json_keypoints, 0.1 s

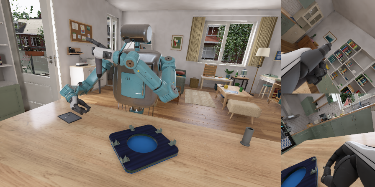R 525 -106 150, -20 87 -45, 97 24 3, 0, tips 18 39 105, 19 51 108, 7 44 67. L 469 -107 481, -49 -87 9, -87 49 -3, 0, tips 65 -95 80, 22 -33 64, 5 -30 62. Base. Camera 1108 356 497, -91 -27 -30, -31 95 7
{"right": {"points": [549.2, -209.8, 204.7, 515.1, -108.1, 150.0, 534.5, -103.3, 150.5], "thumb": [17.5, 38.9, 105.4], "index": [19.2, 51.4, 107.6], "middle": [6.7, 44.3, 66.8]}, "left": {"points": [528.1, -2.9, 470.2, 460.1, -101.8, 480.3, 477.5, -111.7, 480.8], "thumb": [64.8, -95.2, 79.6], "index": [21.8, -32.8, 64.2], "middle": [4.6, -30.1, 61.8]}, "base": [0.0, 0.0, 0.000]}

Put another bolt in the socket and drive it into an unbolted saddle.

{"right": {"points": [549.6, -203.8, 189.4, 510.7, -96.0, 152.5, 530.0, -90.7, 152.9], "thumb": [17.8, 39.9, 104.6], "index": [19.5, 49.7, 106.3], "middle": [6.7, 44.4, 67.1]}, "left": {"points": [527.8, -2.7, 471.4, 459.8, -101.6, 480.7, 477.2, -111.5, 481.2], "thumb": [63.3, -95.8, 79.7], "index": [21.5, -35.7, 61.4], "middle": [4.7, -34.4, 57.7]}, "base": [-0.2, 0.2, 0.000]}
